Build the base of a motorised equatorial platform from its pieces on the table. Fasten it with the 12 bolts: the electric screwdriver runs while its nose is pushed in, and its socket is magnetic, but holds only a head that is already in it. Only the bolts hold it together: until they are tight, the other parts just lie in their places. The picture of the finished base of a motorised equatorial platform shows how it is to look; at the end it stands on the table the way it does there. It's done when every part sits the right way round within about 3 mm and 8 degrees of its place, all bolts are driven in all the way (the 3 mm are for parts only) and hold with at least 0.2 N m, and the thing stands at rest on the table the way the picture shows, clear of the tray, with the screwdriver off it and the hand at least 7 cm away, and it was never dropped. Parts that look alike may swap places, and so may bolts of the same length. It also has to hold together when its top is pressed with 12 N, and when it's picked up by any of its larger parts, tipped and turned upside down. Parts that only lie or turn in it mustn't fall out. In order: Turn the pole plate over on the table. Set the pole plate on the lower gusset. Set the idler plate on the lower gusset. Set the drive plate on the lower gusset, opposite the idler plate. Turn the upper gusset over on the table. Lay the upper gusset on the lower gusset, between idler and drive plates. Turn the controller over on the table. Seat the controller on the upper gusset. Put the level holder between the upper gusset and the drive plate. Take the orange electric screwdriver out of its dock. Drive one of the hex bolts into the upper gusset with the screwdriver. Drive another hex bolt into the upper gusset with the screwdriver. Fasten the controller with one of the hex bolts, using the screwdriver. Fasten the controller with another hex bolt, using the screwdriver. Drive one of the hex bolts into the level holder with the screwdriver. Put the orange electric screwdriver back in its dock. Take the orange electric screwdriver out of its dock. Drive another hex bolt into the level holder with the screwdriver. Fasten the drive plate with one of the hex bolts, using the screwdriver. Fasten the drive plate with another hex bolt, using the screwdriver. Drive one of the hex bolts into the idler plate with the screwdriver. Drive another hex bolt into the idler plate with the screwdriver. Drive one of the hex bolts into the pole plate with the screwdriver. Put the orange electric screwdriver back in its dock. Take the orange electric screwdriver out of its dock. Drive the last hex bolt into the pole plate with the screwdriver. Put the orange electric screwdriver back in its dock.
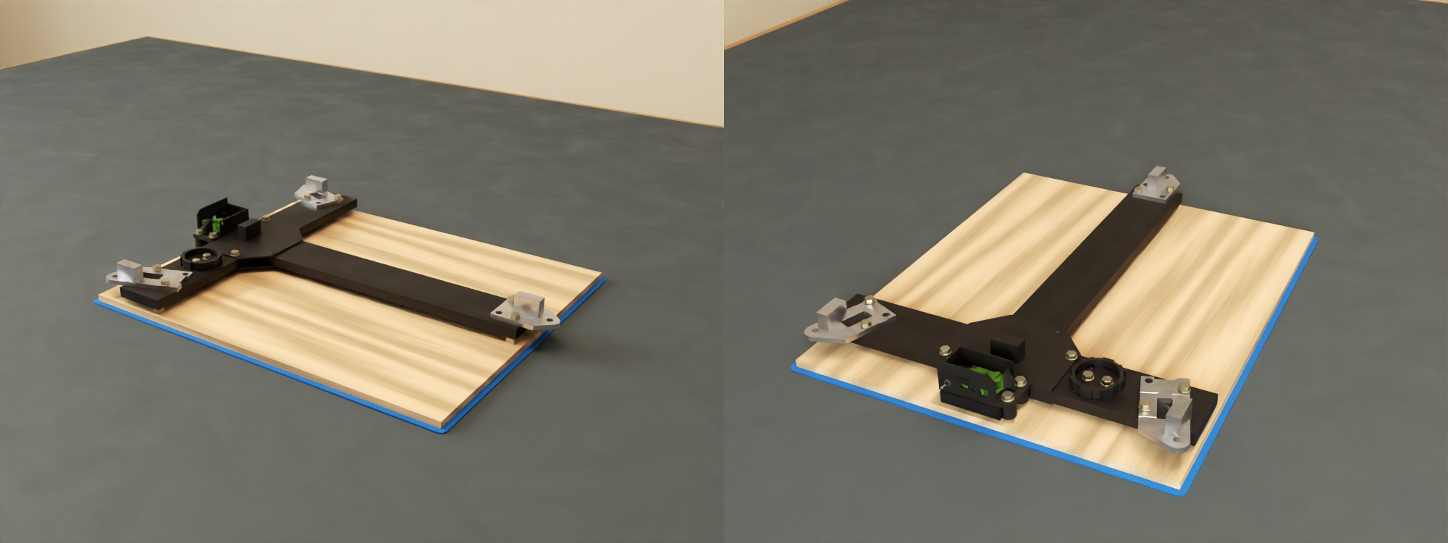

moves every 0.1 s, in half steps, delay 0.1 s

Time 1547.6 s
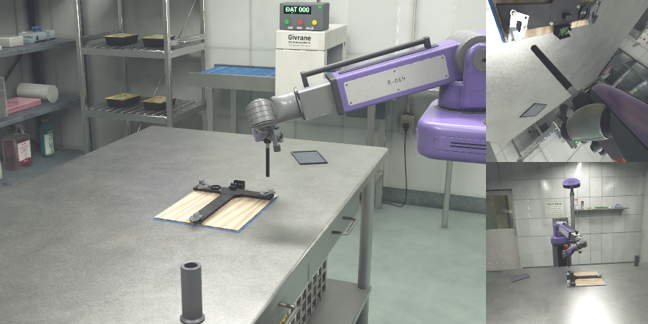C516 R530614725569520569431544557000t536564602i519531573m506529574r492526570l480527570e538584674

R530502605479500501500m499500499
R530508605479500501500t498502500
R531512607479500501500
R531512607479500501500t497502499
R530512610477500502500
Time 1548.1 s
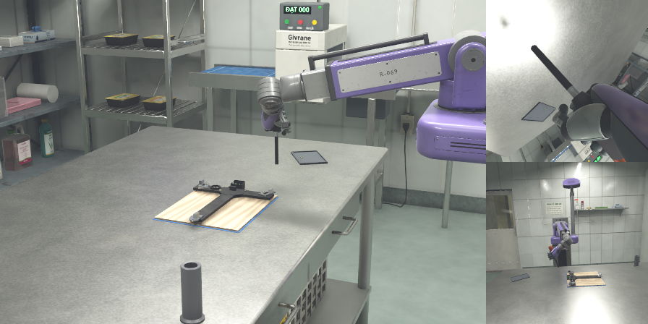C516 R538616754571533563432555548000t536564603i519531573m505529574r492526570l480527570e544577701

R529514608478500504500l503500482
R529514603479500503500t497503499
R531514607479500501500
R530514610477500502500m501500499
R530516610478500504500
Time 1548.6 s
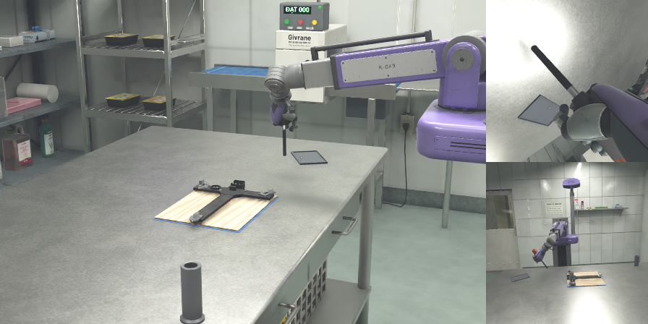C516 R546621782571545554432564537000t535565602i519531573m505529574r492526570l479527570e549574731

R530516605478500504500
R530516605477500502500r499503484
R529518608477500502500t497503498m500501499
R531518607479500501500
R533518606479500503500
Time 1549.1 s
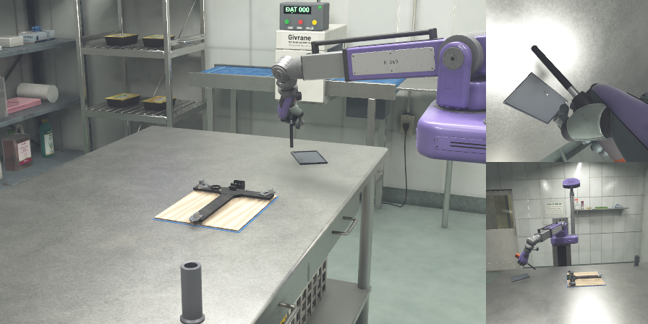C516 R554627811571556542432570523000t535565602i519531573m506529574r492526570l479527569e553574766

R534522604478502504500
R534526599477502502500
R533538593479500501500
R531552583479500503500
R521568559481500502500r500503484
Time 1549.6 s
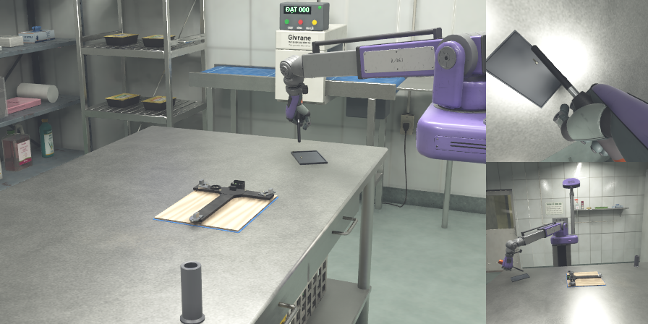C516 R562636837571564528432573508000t535565602i519532573m506529574r491526570l479527569e558578801

R515576535484500503500m499500500
R506560513t497503499i502499497
R503538501497500504500
R500514496
R501502497m500499499l503501482
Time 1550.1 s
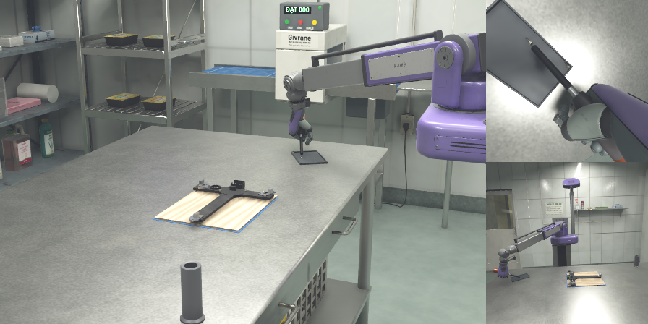C516 R565652844571567521431572501000t535565602i519532574m505529574r492526570l479527570e561591816

hold
hold
Ri501499496m501500499
hold
hold
hold
Rt497503498
hold
hold
Rt497503498
Ri502498496
Rm500501500
Rt498503499
hold
Rt499501500
Rt499500500
Rm499500499
Rt499501500i501499496
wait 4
Rm501499499
Ri500499496
hold
hold
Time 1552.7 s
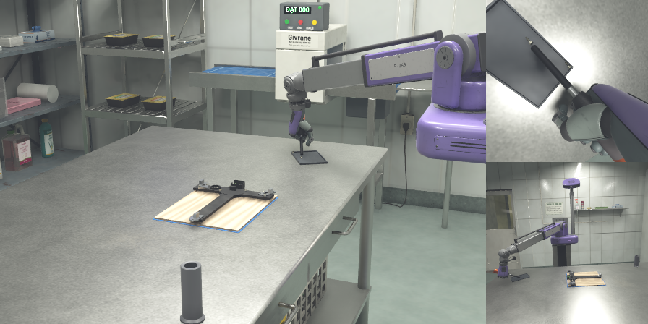C516 R565652844571568521431572501000t536564602i519532573m506528574r492526570l480527569e561592815

hold
Rt498502499i501500496
Rt497502499
Rt497503498
hold
hold
Rt497503499m499501500
hold
hold
Ri501499496
Rl503500481
Rm501500499
Rt497503498
hold
hold
Ri501498496
Rm500499499
Rt497502499
hold
hold
hold
Rt497503499
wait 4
Rl504501481
Rm499501500
Rr499503483
hold
Rm500500499
hold
Rt497504498
Ri502499495m501500499
Rl503501482
hold
Rt498503498
hold
hold
Rm500499499
Rr500503484l503500482
Rt498503499
hold
hold
Rt498503498
hold
hold
Rt498503498
hold
Rm499501500
R495492498504496500500t499503499
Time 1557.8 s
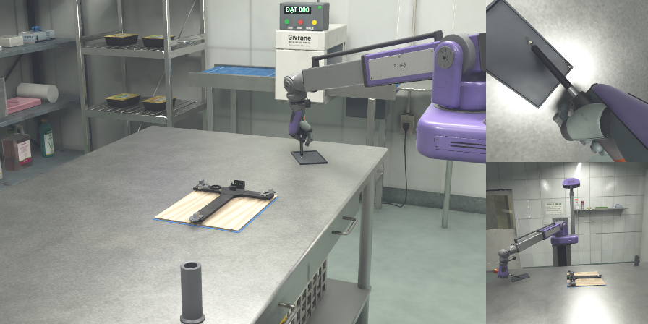C516 R565652844571568521431572501000t535566601i519531573m506528574r492526570l479527569e561592815

R488490497509490500500i501499496
R484488494511488499500t498501500
R486490493509488500500t498500500
R492492493507492501500m501500499
R498496490
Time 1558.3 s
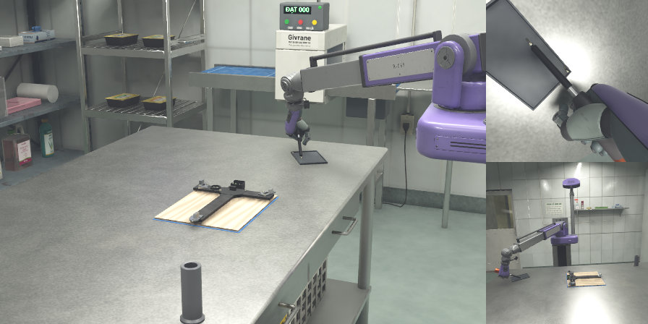C516 R561651843569565532431573500000t536564602i519531573m505529574r492526570l479527569e559591811

R500498487
R500498482
R500496478
R501496475t497502499i500499496m500499499
R501496475
